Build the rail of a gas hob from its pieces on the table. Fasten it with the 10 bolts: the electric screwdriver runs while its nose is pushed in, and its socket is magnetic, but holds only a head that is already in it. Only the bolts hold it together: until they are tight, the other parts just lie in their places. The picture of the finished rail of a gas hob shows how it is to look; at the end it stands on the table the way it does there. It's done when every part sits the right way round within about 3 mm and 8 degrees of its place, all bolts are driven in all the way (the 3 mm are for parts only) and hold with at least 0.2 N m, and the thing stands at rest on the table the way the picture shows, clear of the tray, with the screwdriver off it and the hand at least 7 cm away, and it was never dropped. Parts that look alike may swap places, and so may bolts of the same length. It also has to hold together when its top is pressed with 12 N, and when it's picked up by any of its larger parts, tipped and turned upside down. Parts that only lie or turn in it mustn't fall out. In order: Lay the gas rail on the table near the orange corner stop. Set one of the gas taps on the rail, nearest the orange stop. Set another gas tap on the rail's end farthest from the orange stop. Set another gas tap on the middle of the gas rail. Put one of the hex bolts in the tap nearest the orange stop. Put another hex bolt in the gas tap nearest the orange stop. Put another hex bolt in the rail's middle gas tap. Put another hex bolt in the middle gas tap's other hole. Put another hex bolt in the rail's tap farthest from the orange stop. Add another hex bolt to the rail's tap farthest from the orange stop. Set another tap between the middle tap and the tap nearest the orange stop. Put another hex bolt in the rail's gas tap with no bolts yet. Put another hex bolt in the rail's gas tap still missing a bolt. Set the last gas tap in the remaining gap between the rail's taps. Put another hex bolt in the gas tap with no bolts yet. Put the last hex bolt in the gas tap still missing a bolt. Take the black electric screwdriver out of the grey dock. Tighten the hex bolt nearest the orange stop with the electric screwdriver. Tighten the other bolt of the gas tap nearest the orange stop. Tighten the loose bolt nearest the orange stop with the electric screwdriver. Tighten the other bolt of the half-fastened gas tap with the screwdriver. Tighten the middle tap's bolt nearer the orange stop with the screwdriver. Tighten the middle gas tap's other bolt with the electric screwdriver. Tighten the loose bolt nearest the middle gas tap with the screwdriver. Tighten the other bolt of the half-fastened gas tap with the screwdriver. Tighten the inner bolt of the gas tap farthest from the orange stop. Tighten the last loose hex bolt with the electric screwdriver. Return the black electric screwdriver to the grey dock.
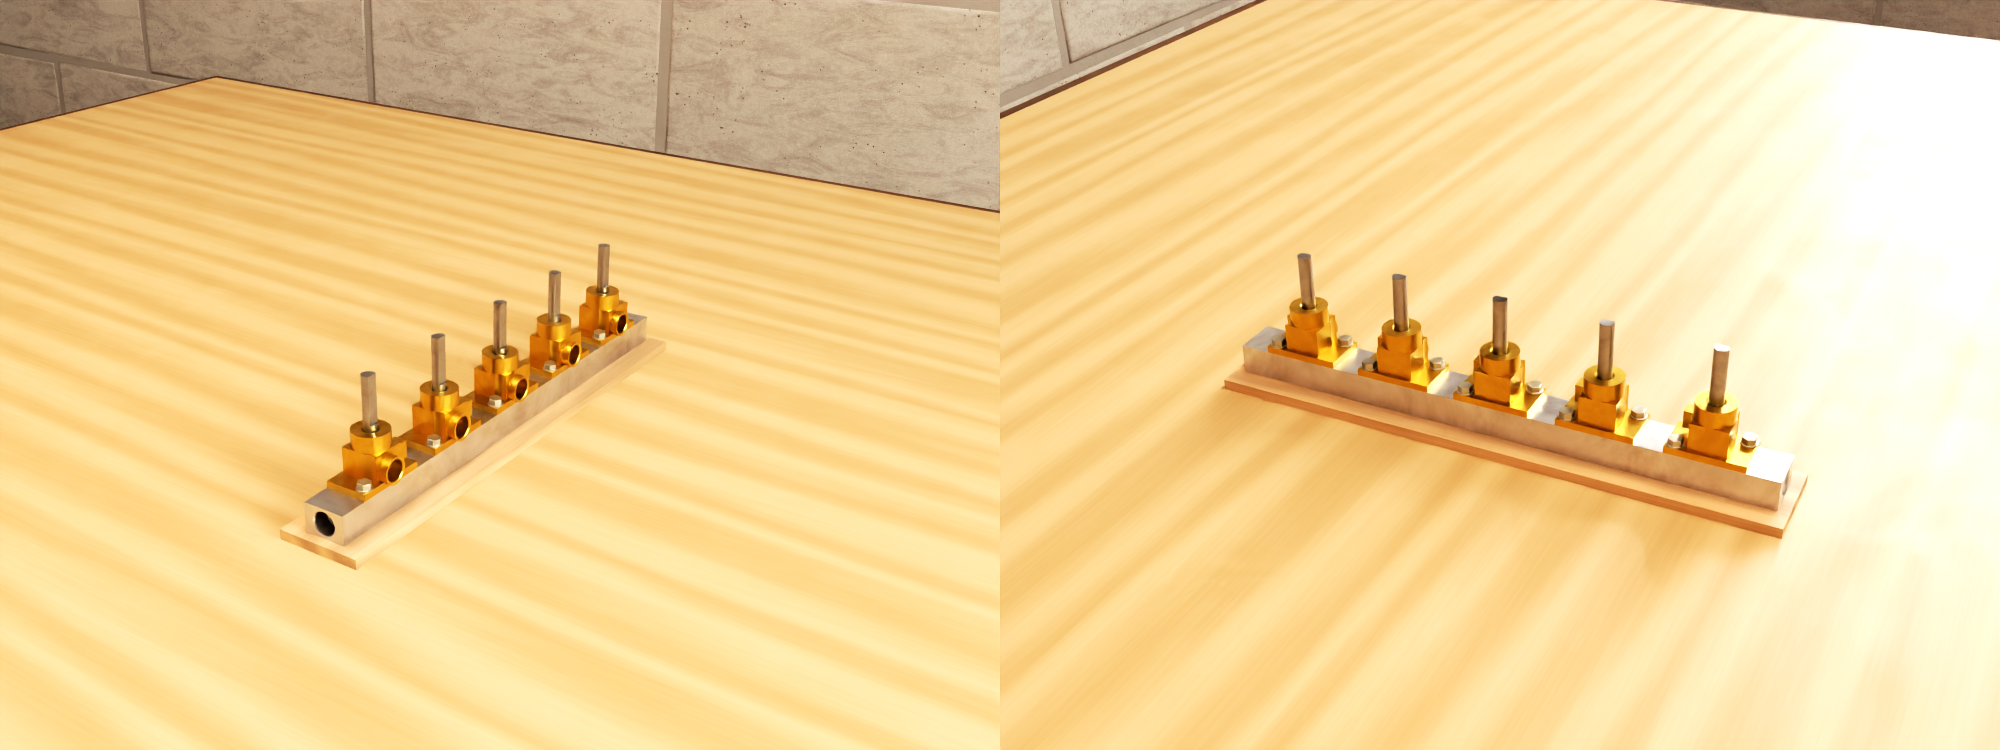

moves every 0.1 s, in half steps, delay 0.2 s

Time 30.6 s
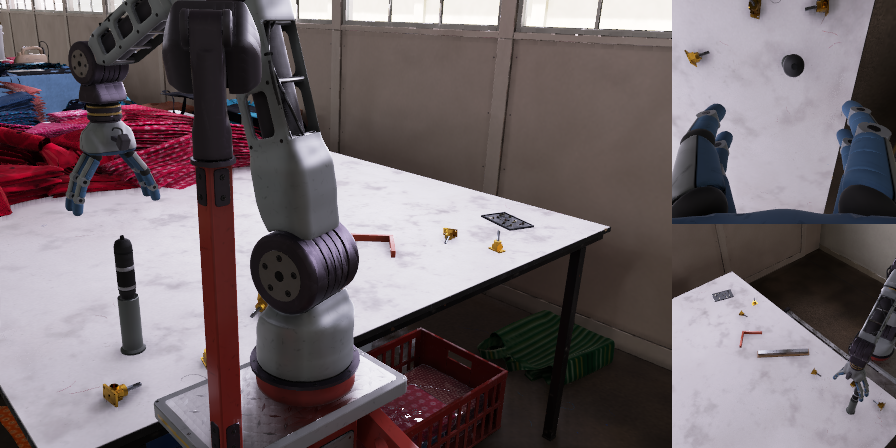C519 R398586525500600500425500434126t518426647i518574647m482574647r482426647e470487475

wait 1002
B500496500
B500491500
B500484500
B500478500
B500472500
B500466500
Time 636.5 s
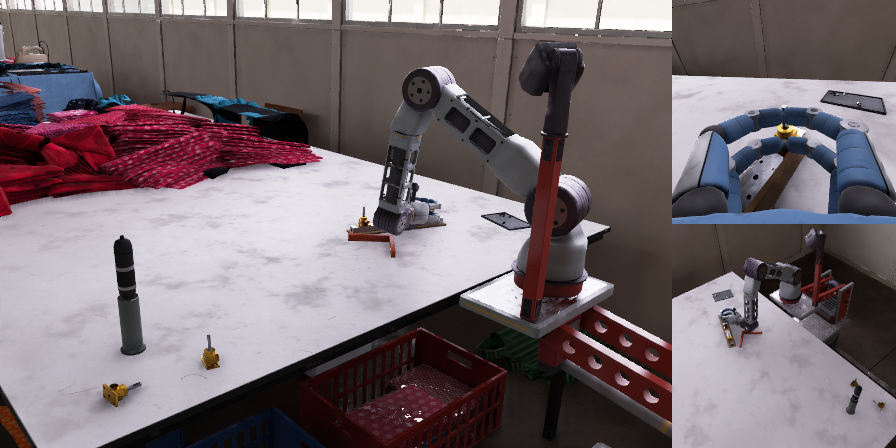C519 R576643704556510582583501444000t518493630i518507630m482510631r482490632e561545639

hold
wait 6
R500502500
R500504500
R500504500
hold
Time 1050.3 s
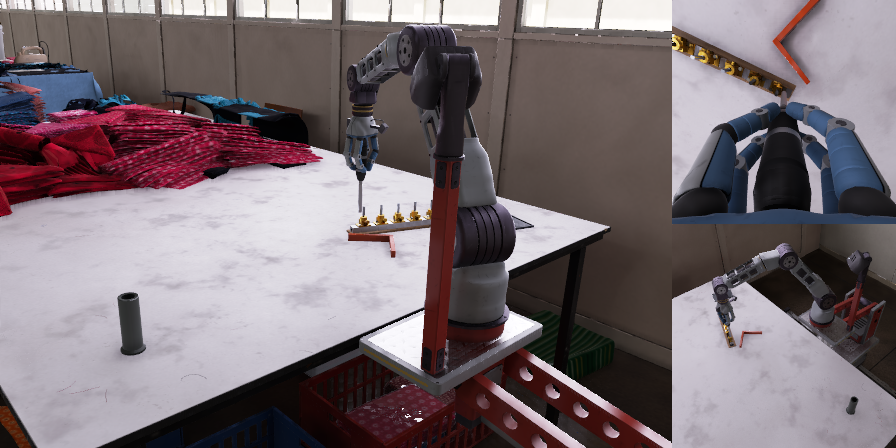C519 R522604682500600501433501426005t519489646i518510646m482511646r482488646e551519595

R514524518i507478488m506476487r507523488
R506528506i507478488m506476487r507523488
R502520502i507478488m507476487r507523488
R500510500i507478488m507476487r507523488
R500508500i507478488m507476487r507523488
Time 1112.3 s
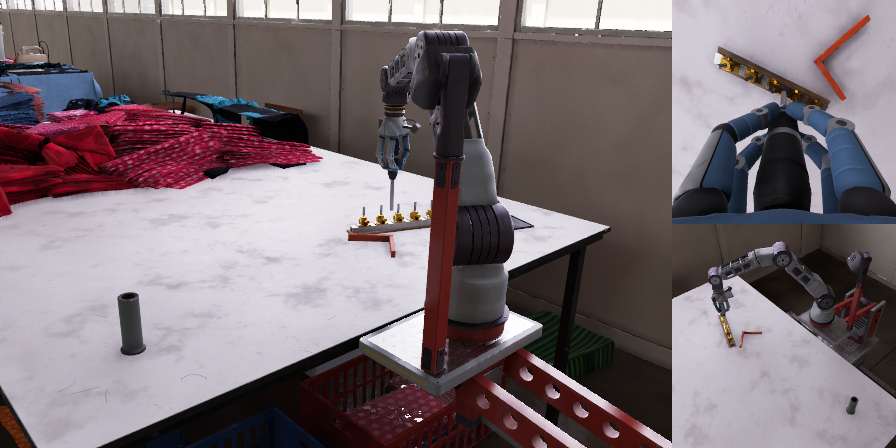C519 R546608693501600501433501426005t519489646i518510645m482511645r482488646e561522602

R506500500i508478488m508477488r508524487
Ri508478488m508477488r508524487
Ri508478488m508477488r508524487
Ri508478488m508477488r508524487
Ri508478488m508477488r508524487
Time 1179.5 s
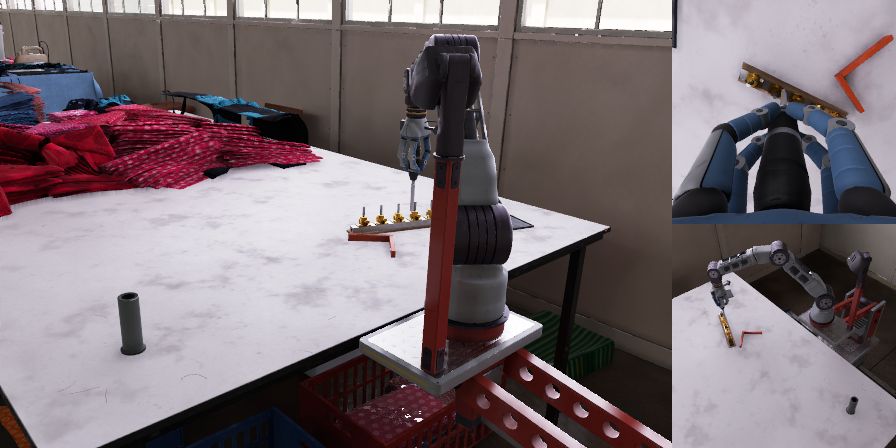C519 R562609697501600501433501426005t519489646i518510645m482510645r482488646e568524605

R506506492i508478488m508477488r508524487
R504512496i508478488m508477488r508524487
R502514498i508478488m508477487r508524487
R500514500i508478488m508477487r508524487
R500512500i508478488m508477487r508524487
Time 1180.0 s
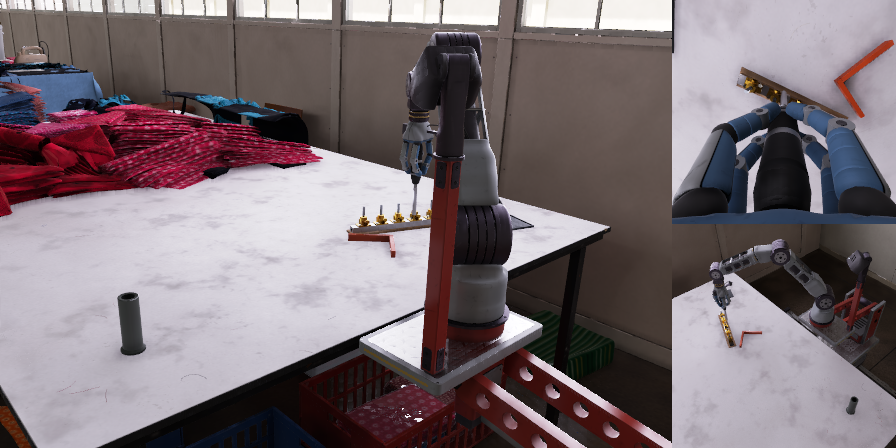C519 R563612695501600501433501426005t519489646i518510645m482510645r482488646e568523604

R498506502i508478488m508477487r508524487
R498500504i508478488m508477487r508524487
R496498504i508478488m508477487r508524487
R496498504i508478488m508477487r508524487
R496498504i508478488m508477488r508524487
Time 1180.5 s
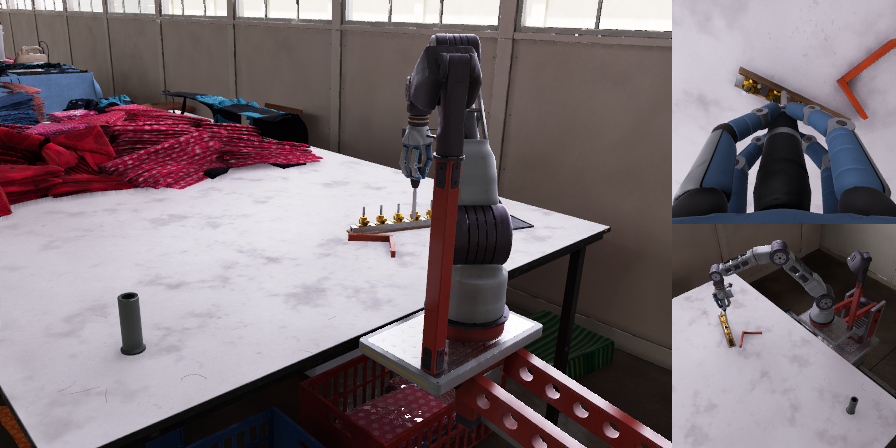C519 R563614695501600501433501426005t519489646i518510645m482510645r482488646e568524605

Ri508478488m508477487r508524487
R498498502i508478488m508477487r508524487
Ri508478488m508477487r508524487
R500496498i508478488m508477487r508524487
R500494496i508478488m508477487r508524487
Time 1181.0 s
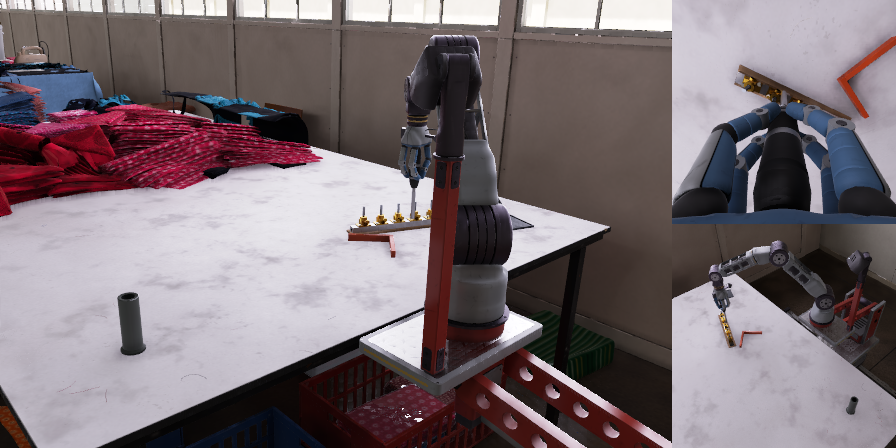C519 R563615696501600501433501426005t519489646i518510645m482510645r482488646e568524605

R500490496i508478488m508477487r508524487
R500486498i508478488m508477487r508524487
R500484502i508478488m508477487r508524487
R498486506i508478488m508477487r508524487
R498486508i508478488m508477487r508524487
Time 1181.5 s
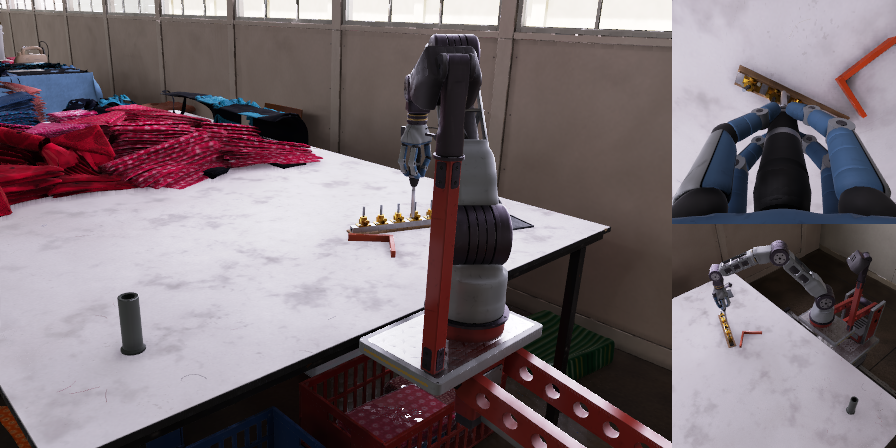C519 R562613696501600501433501426005t519489646i518510645m482510645r482488646e568524604

R498484506i508478488m508477487r508524487
R498482506i508478488m508477487r508524487
R496484506i508478488m508477487r508524487
R498490502i508478488m508477487r508524487
Ri508478488m508477487r508524487
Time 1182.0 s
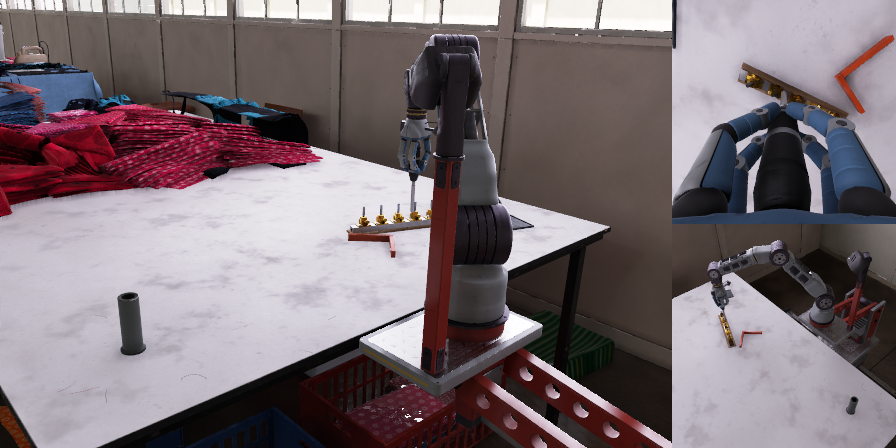C519 R562609697501600501433501426005t519489646i518510645m482510645r482488646e568524605

Ri508478488m508477487r508524487
Ri508478488m508477487r508524487
Ri508478488m508477487r508524487
Ri508478488m508477487r508524487
Ri508478488m508477487r508524487
Ri508478488m508477488r508524487
Ri508478488m508477488r508524487
Ri508478488m508477487r508524487
Ri508478488m508477487r508524487
Ri508478488m508477487r508524487
Ri508478488m508477487r508524487
Ri508478488m508477487r508524487
Ri508478488m508477487r508524487
Ri508478488m508477487r508524487
Ri508478488m508477487r508524487
Ri508478488m508477487r508524487
Ri508478488m508477487r508524487
Ri508478488m508477487r508524487
Ri508478488m508477487r508524487
Ri508478488m508477487r508524487
Ri508478488m508477487r508524487
Ri508478488m508477487r508524487
Ri508478488m508477487r508524487
Ri508478488m508477487r508524487
Ri508478488m508477487r508524487
Ri508478488m508477487r508524487
Ri508478488m508477487r508524487
Ri508478488m508477488r508524487
Ri508478488m508477488r508524487
Ri508478488m508477487r508524487
Ri508478488m508477487r508524487
Ri508478488m508477487r508524487
Ri508478488m508477487r508524487
Ri508478488m508477487r508524487
Ri508478488m508477487r508524487
Ri508478488m508477487r508524487
Ri508478488m508477487r508524487
Ri508478488m508477487r508524487
Ri508478488m508477487r508524487
Ri508478488m508477487r508524487
Ri508478488m508477487r508524487
Ri508478488m508477487r508524487
Ri508478488m508477487r508524487
Ri508478488m508477487r508524487
Ri508478488m508477487r508524487
Ri508478488m508477487r508524487
Ri508478488m508477487r508524487
Ri508478488m508477487r508524487
Ri508478488m508477488r508524487
Ri508478488m508477488r508524487
Ri508478488m508477487r508524487
Ri508478488m508477487r508524487
Ri508478488m508477487r508524487
Ri508478488m508477487r508524487
Ri508478488m508477487r508524487
Ri508478488m508477487r508524487
Ri508478488m508477487r508524487
Ri508478488m508477487r508524487
Ri508478488m508477487r508524487
Ri508478488m508477487r508524487
Ri508478488m508477487r508524487
Ri508478488m508477487r508524487
Ri508478488m508477487r508524487
Ri508478488m508477487r508524487
Ri508478488m508477487r508524487
Ri508478488m508477487r508524487
Ri508478488m508477487r508524487
Ri508478488m508477487r508524487
Ri508478488m508477488r508524487
Ri508478488m508477488r508524487
Ri508478488m508477487r508524487
Ri508478488m508477487r508524487
Ri508478488m508477487r508524487
Ri508478488m508477487r508524487
Ri508478488m508477487r508524487
Ri508478488m508477487r508524487
Ri508478488m508477487r508524487
Ri508478488m508477487r508524487
Ri508478488m508477487r508524487
Ri508478488m508477487r508524487
Ri508478488m508477487r508524487
Ri508478488m508477487r508524487
Ri508478488m508477487r508524487
Ri508478488m508477487r508524487
Ri508478488m508477487r508524487
Ri508478488m508477487r508524487
Ri508478488m508477487r508524487
Ri508478488m508477487r508524487
Ri508478488m508477488r508524487
Ri508478488m508477488r508524487
Ri508478488m508477487r508524487
Ri508478488m508477487r508524487
Ri508478488m508477487r508524487
Ri508478488m508477487r508524487
Ri508478488m508477487r508524487
Ri508478488m508477487r508524487
Ri508478488m508477487r508524487
Ri508478488m508477487r508524487
R498502500i508478488m508477487r508524487
R496504500i508478488m508477487r508524487
R496506498i508478488m508477487r508524487
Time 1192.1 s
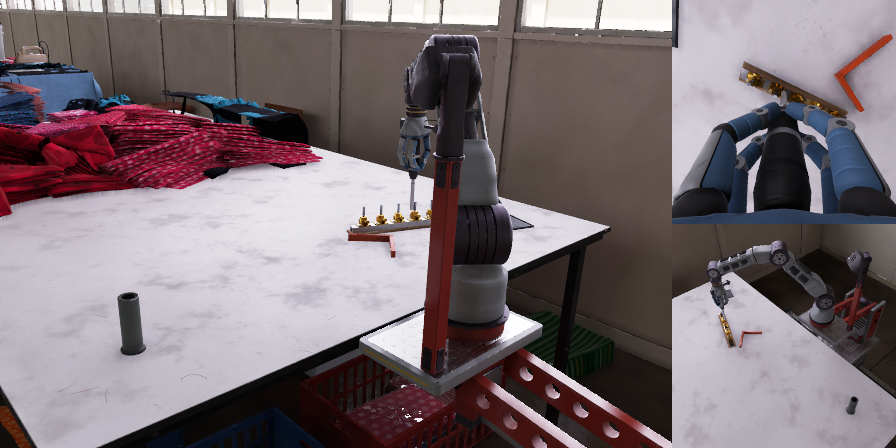C519 R562608698501600501433501426005t519489646i518510645m482510645r482488646e567524605

R498506498i508478488m508477487r508524487
R498506498502500498500i508478488m508477487r508524487
R498506500i508478488m508477487r508524487
R498504500i508478488m508477487r508524487
R500506500i508478488m508477487r508524487
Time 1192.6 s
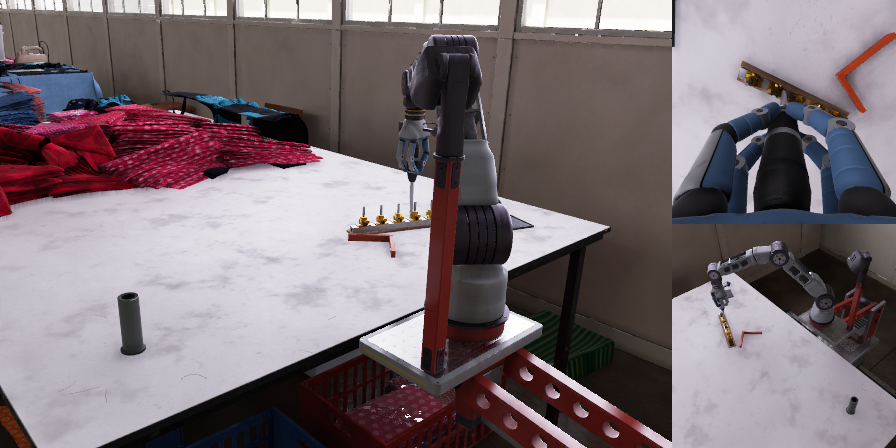C519 R561610697502600502433502426005t519489646i518510645m482510645r482488646e567524605

R500506498i508478488m508477488r508524487
R500508500i508478488m508477488r508524487
R500508500i508478488m508477487r508524487
R500506500i508478488m508477487r508524487
R500502500i508478488m508477487r508524487
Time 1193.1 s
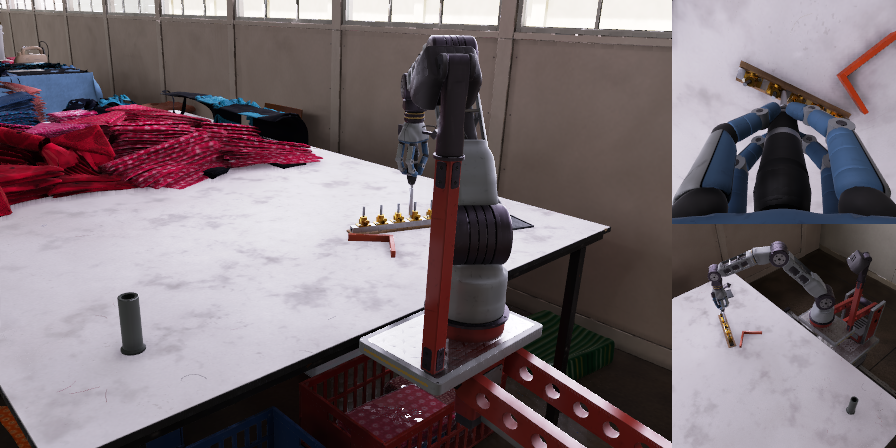C519 R561613698502600502433502426005t519489646i518510645m482510645r482488646e567524605

Ri508478488m508477487r508524487
Ri508478488m508477487r508524487
Ri508478488m508477487r508524487
Ri508478488m508477487r508524487
Ri508478488m508477487r508524487
Ri508478488m508477487r508524487
Ri508478488m508477487r508524487
Ri508478488m508477487r508524487
R500502500i508478488m508477487r508524487
R500504500i508478488m508477487r508524487
R502506500i508478488m508477488r508524487
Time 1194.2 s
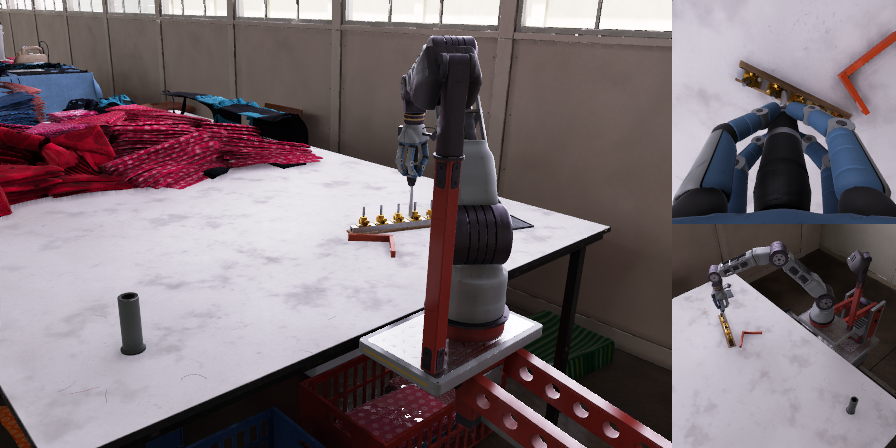C519 R561614698502600502433502426005t519489646i518510645m482510645r482488646e567525606

R502504498i508478488m508477488r508524487
R502504498i508478488m508477487r508524487
R502502500i508478488m508477487r508524487
R502502500i508478488m508477487r508524487
R502504500i508478488m508477488r508524487
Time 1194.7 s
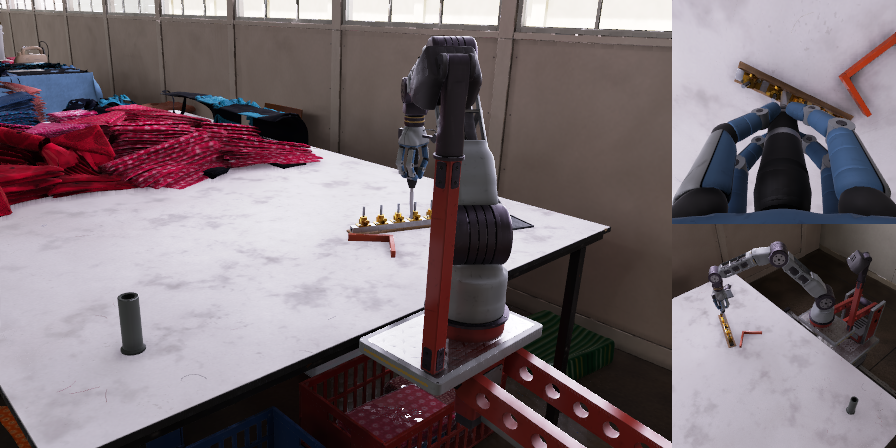C519 R561615697502600502433503426005t519489646i518510645m482510645r482488646e567525606

R502508498i508478488m508477488r508524487
R500510500i508478488m508477488r508524487
R500510500i508478488m508477488r508524487
R500510500i508478488m508477487r508524487
Ri508478488m508477487r508524487
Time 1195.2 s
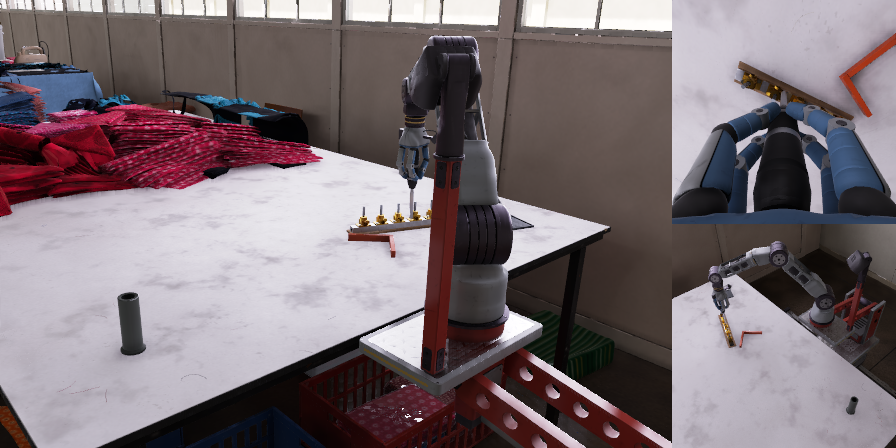C519 R561616697502600502433503426005t519489646i518510645m482510645r482488646e567525606

Ri508478488m508477488r508524487
R500508500i508478488m508477488r508524487
Ri508478488m508477488r508524487
R500510500i508478488m508477488r508524487
Ri508478488m508477488r508524487
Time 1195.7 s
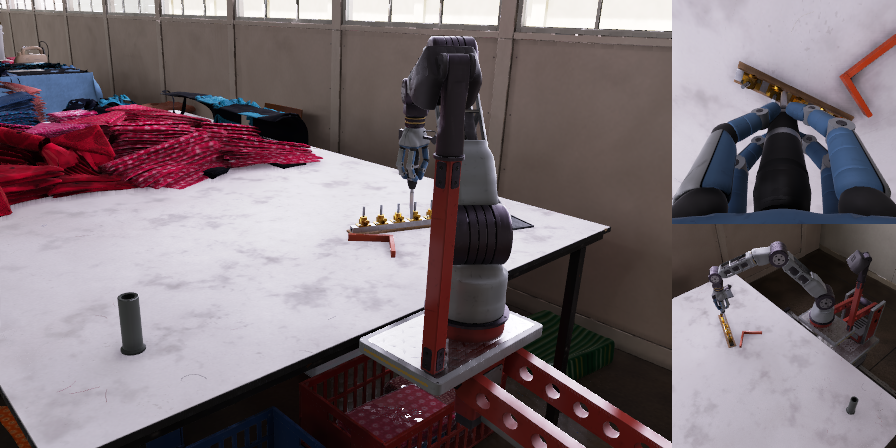C519 R561616697502600502433503426005t519489646i518510645m482510645r482488646e567525606

Ri508478488m508477488r508524487
Ri508478488m508477488r508524487
Ri508478488m508477488r508524487
Ri508478488m508477488r508524487
R500510500i508478488m508477488r508524487
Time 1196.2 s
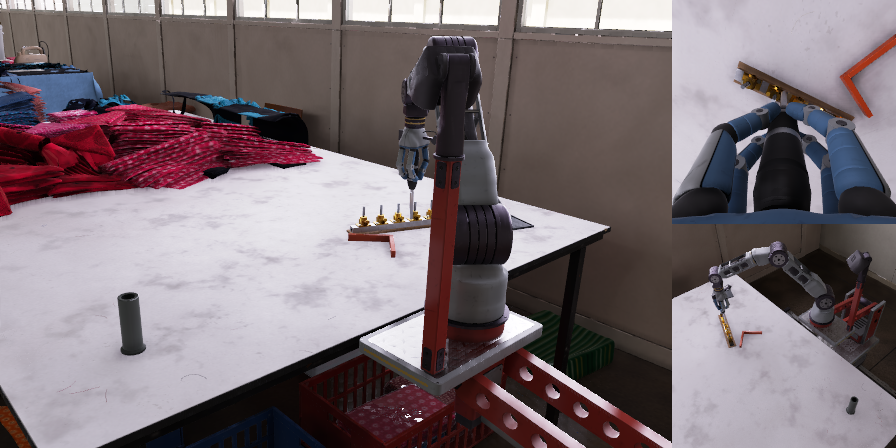C519 R561616697502600502433503426005t519489646i518510645m482510645r482488646e567525606

Ri508478488m508477488r508524487
Ri508478488m508477488r508524487
Ri508478488m508477488r508524487
Ri508478488m508477488r508524487
Ri508478488m508477488r508524487
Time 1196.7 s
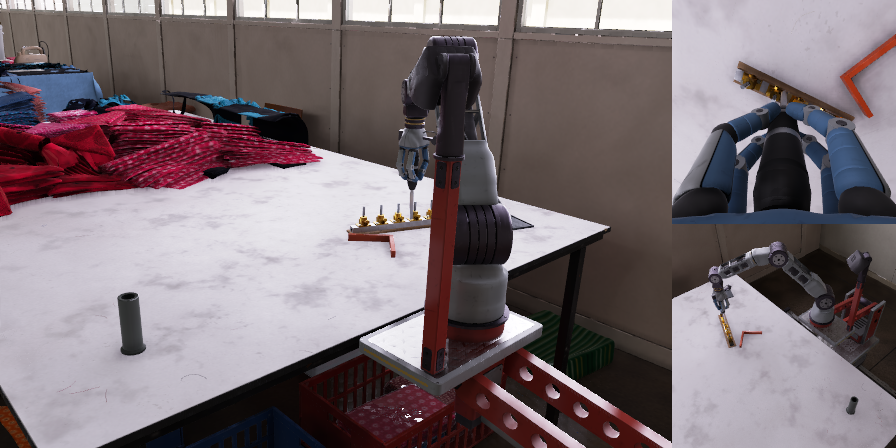C519 R561616697502600502433503426005t519489646i518510645m482510645r482488646e567525606

Ri508478488m508477488r508524487
Ri508478488m508477488r508524487
R500510500i508478488m508477488r508524487
Ri508478488m508477488r508524487
Ri508478488m508477488r508524487
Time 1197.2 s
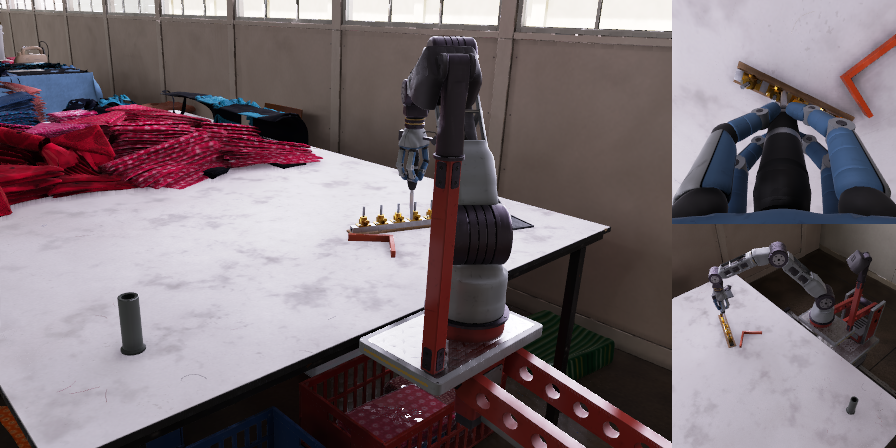C519 R561617697502600502433503426005t519489646i518510645m482510645r482488646e567525606

Ri508478488m508477488r508524487
Ri508478488m508477488r508524487
Ri508478488m508477488r508524487
Ri508478488m508477488r508524487
R500510500i508478488m508477488r508524487
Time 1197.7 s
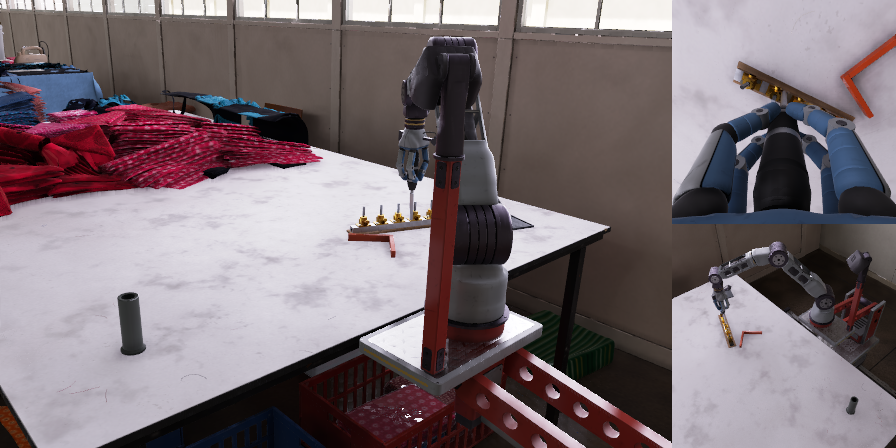C519 R561617697502600502433502426005t519489646i518510645m482510645r482488646e567525606

Ri508478488m508477488r508524487
Ri508478488m508477487r508524487
Ri508478488m508477488r508524487
Ri508478488m508477488r508524487
Ri508478488m508477488r508524487
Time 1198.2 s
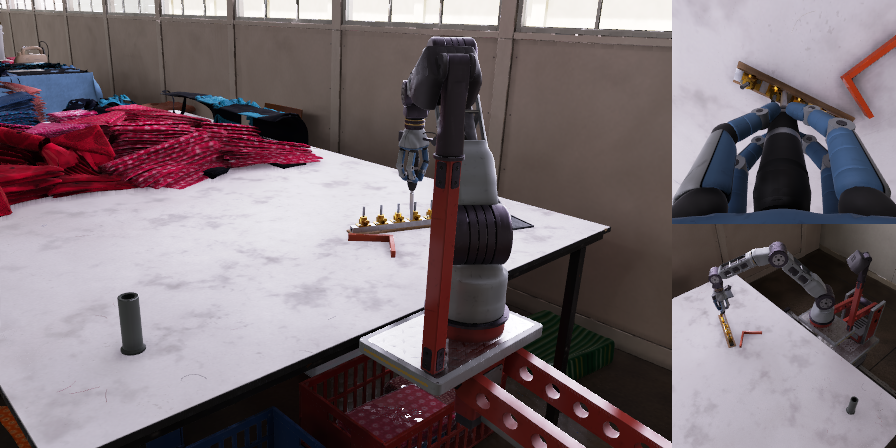C519 R561617697502600502433502425005t519489646i518510645m482510645r482488646e567525606

Ri508478488m508477488r508524487
Ri508478488m508477488r508524487
Ri508478488m508477488r508524487
Ri508478488m508477488r508524487
Ri508478488m508477488r508524487
Ri508478488m508477488r508524487
R500504500i508478488m508477488r508524487
R500498500i508478488m508477487r508524487
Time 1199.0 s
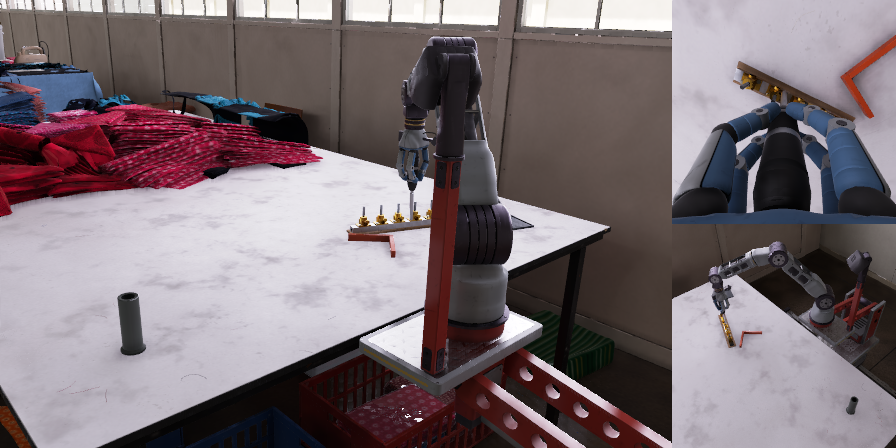C519 R561617697502600502433502426005t519489646i518510645m482510645r482488646e567525606

R500492500i508478488m508477487r508524487
R500486500i508478488m508477488r508524487
R500472500i508478488m508477488r508524487
R502456500i508478488m508477488r508524487
R502444502i508478488m508477488r508524487
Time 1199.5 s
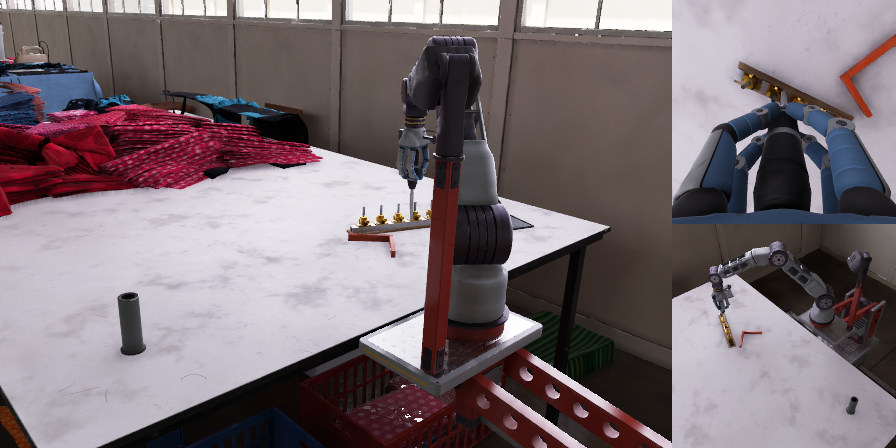C519 R561615697502600502433502426005t519489646i518510645m482510645r482488646e567525606

R506436506i508478488m508477488r508524487
R519448522498500502500i508478488m508477487r508524487
R533472537i508478488m508477487r508524487
R531504535i508478488m508477488r508524487
R518524520i508478488m508477488r508524487
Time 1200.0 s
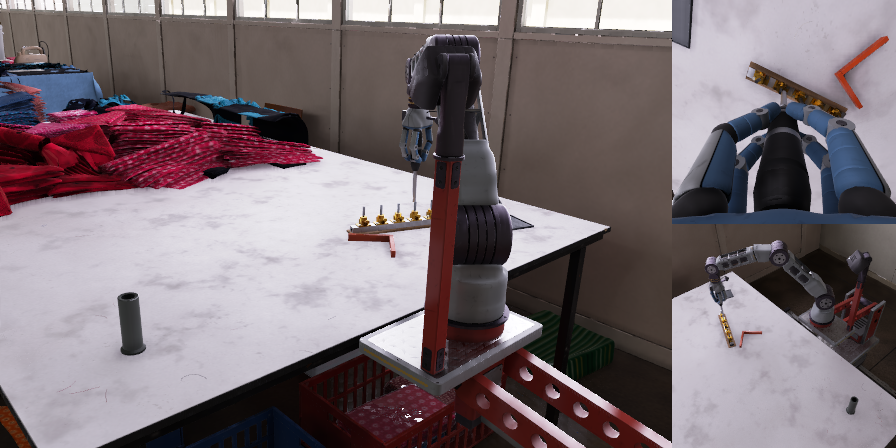C519 R564602700501600501433501426005t519489646i518510645m482510645r482488646e568524605

R508530508i508478488m508477488r508524487
R502520502i508478488m508477487r508524487
R500512500i508478488m508477487r508524487
R500508500i508478488m508477488r508524487
Ri508478488m508477488r508524487
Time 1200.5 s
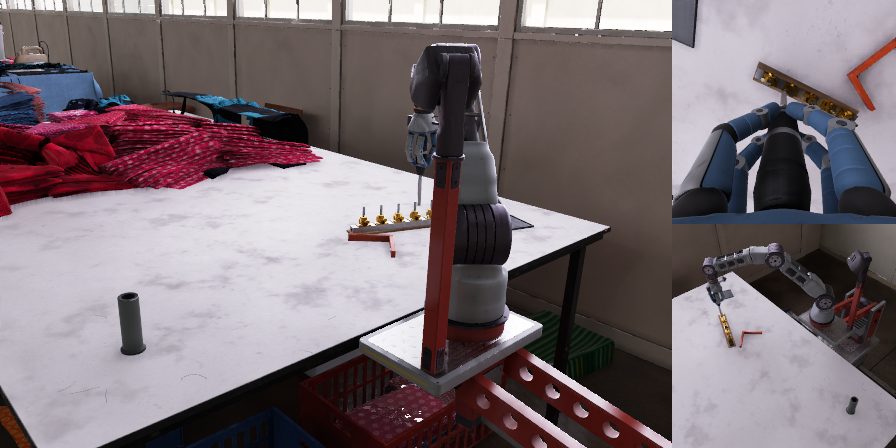C519 R568607704501600501433501426005t519489646i518510645m482510645r482488646e570529610

R500500500i508478488m508477488r508524487
Ri508478488m508477487r508524487
Ri508478488m508477487r508524487
Ri508478488m508477488r508524487
Ri508478488m508477488r508524487
Ri508478488m508477488r508524487
Ri508478488m508477487r508524487
Ri508478488m508477487r508524487
Ri508478488m508477487r508524487
Ri508478488m508477488r508524487
Ri508478488m508477488r508524487
Ri508478488m508477488r508524487
Ri508478488m508477487r508524487
Ri508478488m508477487r508524487
Ri508478488m508477488r508524487
Ri508478488m508477488r508524487
Ri508478488m508477488r508524487
Ri508478488m508477487r508524487
Ri508478488m508477487r508524487
Ri508478488m508477487r508524487
Ri508478488m508477488r508524487
Ri508478488m508477488r508524487
Ri508478488m508477488r508524487
Ri508478488m508477487r508524487
Ri508478488m508477487r508524487
Ri508478488m508477488r508524487
Ri508478488m508477488r508524487
Ri508478488m508477488r508524487
Ri508478488m508477487r508524487
Ri508478488m508477487r508524487
Ri508478488m508477487r508524487
Ri508478488m508477488r508524487
Ri508478488m508477488r508524487
Ri508478488m508477488r508524487
Ri508478488m508477487r508524487
Ri508478488m508477487r508524487
Ri508478488m508477488r508524487
Ri508478488m508477488r508524487
Ri508478488m508477488r508524487
Ri508478488m508477487r508524487
Ri508478488m508477487r508524487
Ri508478488m508477488r508524487
Ri508478488m508477488r508524487
Ri508478488m508477488r508524487
Ri508478488m508477487r508524487
Ri508478488m508477487r508524487
Ri508478488m508477488r508524487
Ri508478488m508477488r508524487
Ri508478488m508477488r508524487
Ri508478488m508477487r508524487
Ri508478488m508477487r508524487
Ri508478488m508477488r508524487
Ri508478488m508477488r508524487
Ri508478488m508477488r508524487
Ri508478488m508477487r508524487
Ri508478488m508477487r508524487
Ri508478488m508477487r508524487
Ri508478488m508477488r508524487
Ri508478488m508477488r508524487
Ri508478488m508477488r508524487
Ri508478488m508477487r508524487
Ri508478488m508477487r508524487
Ri508478488m508477488r508524487
Ri508478488m508477488r508524487
Ri508478488m508477488r508524487
Ri508478488m508477487r508524487
Ri508478488m508477487r508524487
Ri508478488m508477488r508524487
Ri508478488m508477488r508524487
Ri508478488m508477488r508524487
Ri508478488m508477487r508524487
Ri508478488m508477487r508524487
Ri508478488m508477488r508524487
Ri508478488m508477488r508524487
Ri508478488m508477488r508524487
Ri508478488m508477487r508524487
Ri508478488m508477487r508524487
Ri508478488m508477488r508524487
Ri508478488m508477488r508524487
Ri508478488m508477488r508524487
Ri508478488m508477487r508524487
Ri508478488m508477487r508524487
Ri508478488m508477488r508524487
Ri508478488m508477488r508524487
Ri508478488m508477488r508524487
Ri508478488m508477487r508524487
Ri508478488m508477487r508524487
Ri508478488m508477488r508524487
Ri508478488m508477488r508524487
Ri508478488m508477488r508524487
Ri508478488m508477487r508524487
Ri508478488m508477487r508524487
Ri508478488m508477488r508524487
Ri508478488m508477488r508524487
Ri508478488m508477488r508524487
Ri508478488m508477487r508524487
Ri508478488m508477487r508524487
Ri508478488m508477488r508524487
Ri508478488m508477488r508524487
Ri508478488m508477488r508524487
R498500502i508478488m508477487r508524487
R496504504i508478488m508477487r508524487
R496506506i508478488m508477488r508524487
R494506508i508478488m508477488r508524487
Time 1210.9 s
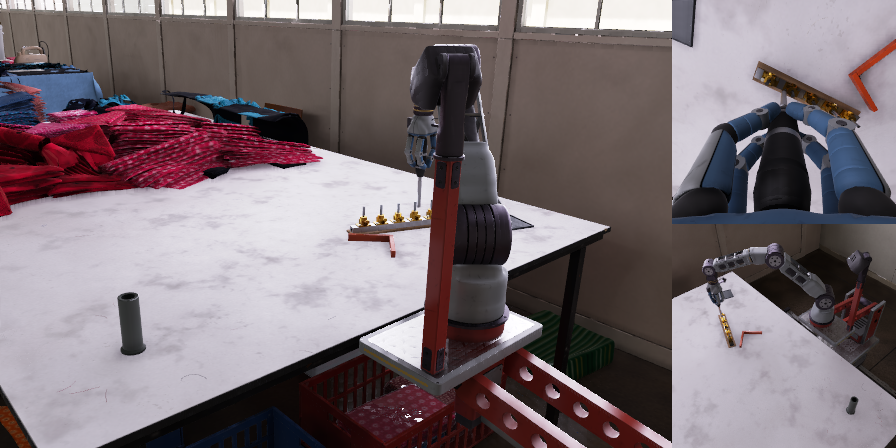C519 R568608705501600501433501426005t519489646i518510645m482510645r482488646e570529611

R494508510i508478488m508477488r508524487
R494508510i508478488m508477487r508524487
R496508506i508478488m508477487r508524487
R498510502i508478488m508477488r508524487
R500514500i508478488m508477488r508524487
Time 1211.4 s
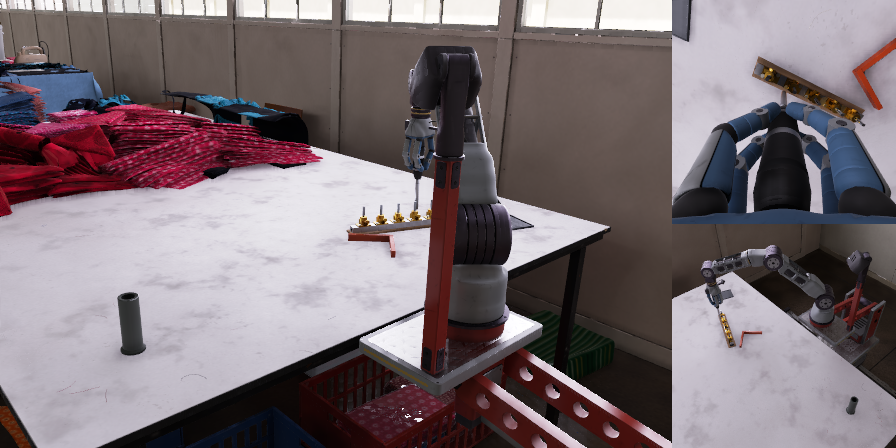C519 R566611707501600501433501426005t519489646i518510645m482510645r482488646e569532613

R502514500i508478488m508477488r508524487
R502512500i508478488m508477487r508524487
R502506498i508478488m508477487r508524487
R502500494i508478488m508477488r508524487
R504496494i508478488m508477488r508524487
